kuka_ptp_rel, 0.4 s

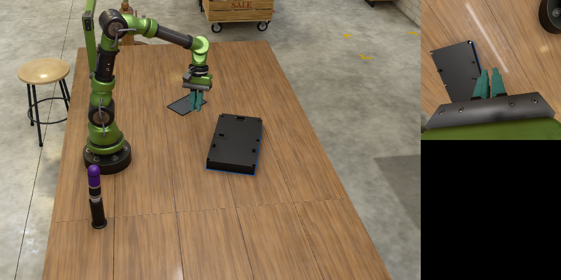R joints 0 7 15 112 -37 83 -71, 323 36 944, -8 -21 -97, -93 37 -1, 11. Camera 143 -1389 1902, 13 78 -61, 99 -14 3

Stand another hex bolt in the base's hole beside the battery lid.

PTP_REL {A1 -6.13, A2 1.67, A3 5.93, A4 -0.55, A5 -5.38, A6 -1.66, A7 -9.97}
